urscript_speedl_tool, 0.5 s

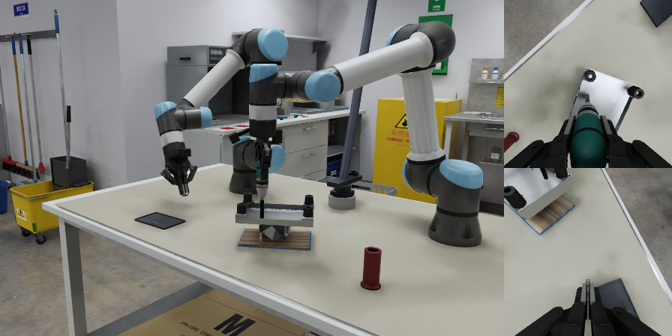R -223 385 1410, 26 88 -39, -84 0 -55, 2. L 30 285 1232, -1 100 1, -19 -1 98, 35. Camera 503, 0 22 98, 100 0 0

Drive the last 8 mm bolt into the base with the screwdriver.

speedl(in_tool([0.097, -0.130, -0.006, 0.01, 0.74, -0.02]), a=5) # right
rq_move(255) # right
speedl(in_tool([0.000, -0.001, 0.001, 0.00, 0.00, 0.00]), a=5) # left
rq_move(180) # left
